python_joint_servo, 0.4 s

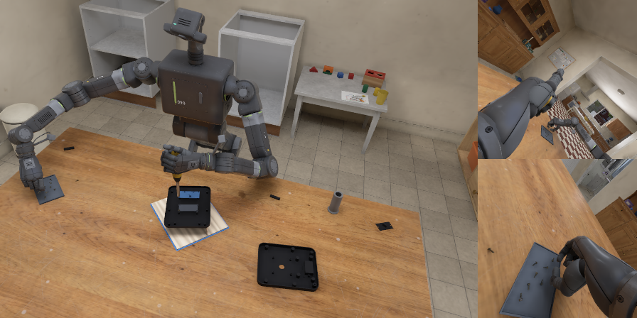R joints 49 62 -45 63 102 -63 -59, 518 -472 41, 0 0 -100, 72 70 0, 4, tips 17 33 107, 18 61 108, 7 44 74, -10 40 66, -21 39 59. L joints 28 27 -15 115 97 -40 44, 453 44 343, -19 -97 12, -97 17 -16, 0, tips 66 -95 79, 21 -45 80, 5 -41 77, -11 -41 76, -29 -47 75. Torso joints 262. Base. Camera 1317 509 1126, -75 -17 -65, -28 96 7
right.servo_j([0.851, 1.082, -0.781, 1.106, 1.785, -1.099, -1.034])
right.gripper.move(0.004)
right.move_thumb(0.017, 0.033, 0.107)
right.move_index(0.018, 0.061, 0.108)
right.move_middle(0.007, 0.044, 0.074)
right.move_ring(-0.010, 0.040, 0.066)
right.move_little(-0.021, 0.039, 0.059)
left.servo_j([0.488, 0.470, -0.264, 2.012, 1.689, -0.697, 0.768])
left.gripper.move(0.000)
left.move_thumb(0.066, -0.095, 0.079)
left.move_index(0.021, -0.045, 0.080)
left.move_middle(0.005, -0.041, 0.077)
left.move_ring(-0.011, -0.041, 0.076)
left.move_little(-0.029, -0.047, 0.075)
torso.move(0.262)
base.move(0.000, 0.000, 0.000)

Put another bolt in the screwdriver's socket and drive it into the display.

right.servo_j([0.829, 1.070, -0.775, 1.087, 1.789, -1.075, -1.060])
right.move_index(0.018, 0.060, 0.108)
right.move_middle(0.007, 0.044, 0.075)
right.move_ring(-0.010, 0.041, 0.066)
right.move_little(-0.022, 0.040, 0.059)
left.servo_j([0.491, 0.474, -0.265, 2.013, 1.686, -0.699, 0.771])
left.move_thumb(0.065, -0.096, 0.080)
left.move_index(0.022, -0.045, 0.077)
left.move_middle(0.005, -0.041, 0.073)
left.move_ring(-0.011, -0.041, 0.072)
left.move_little(-0.029, -0.047, 0.074)
